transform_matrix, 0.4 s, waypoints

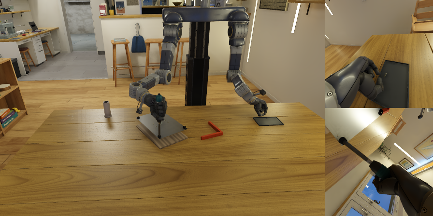R 706 -318 208, 100 2 -9, -4 99 -14, 0, tips 35 64 103, 20 38 68, 5 37 67, -10 33 62, -22 32 60. L 392 326 19, 30 29 -91, 62 -78 -4, 2, tips 18 -35 106, 18 -59 108, 7 -44 74, -10 -40 66, -21 -39 59. Base. Camera 1568 -333 677, -90 3 -44, 4 100 -2
right matrix: -0.087 -0.036 0.996 0.706 -0.140 0.990 0.023 -0.318 -0.986 -0.137 -0.091 0.208; gripper: 0.000; thumb: 0.035 0.064 0.103; index: 0.020 0.038 0.068; middle: 0.005 0.037 0.067; ring: -0.010 0.033 0.062; little: -0.022 0.032 0.060
left matrix: 0.726 0.620 0.299 0.392 0.550 -0.783 0.288 0.326 0.413 -0.045 -0.910 0.019; gripper: 0.002; thumb: 0.018 -0.035 0.106; index: 0.018 -0.059 0.108; middle: 0.007 -0.044 0.074; ring: -0.010 -0.040 0.066; little: -0.021 -0.039 0.059
base: 0.000 0.000 0.000

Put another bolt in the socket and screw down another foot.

right matrix: -0.093 -0.037 0.995 0.705 -0.139 0.990 0.024 -0.318 -0.986 -0.136 -0.097 0.203; thumb: 0.034 0.065 0.102; index: 0.021 0.044 0.058; middle: 0.006 0.043 0.057; ring: -0.011 0.043 0.053; little: -0.023 0.042 0.049
left matrix: 0.726 0.620 0.298 0.392 0.550 -0.783 0.289 0.326 0.413 -0.045 -0.910 0.019; gripper: 0.001; thumb: 0.017 -0.035 0.106; index: 0.018 -0.060 0.108; middle: 0.007 -0.043 0.075; ring: -0.010 -0.040 0.065
